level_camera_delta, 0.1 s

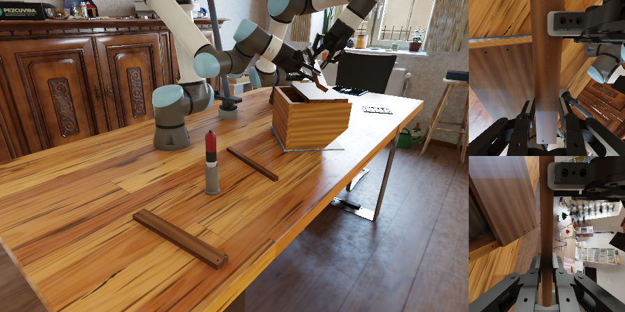R 271 187 1058, 87 49 3, 48 -85 -20, 15. L 314 159 1157, -48 85 21, -87 -49 -3, 36. Camera 489, 0 43 90, 100 -1 0

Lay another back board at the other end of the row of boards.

R500500500500500500519 L499500500500500500490
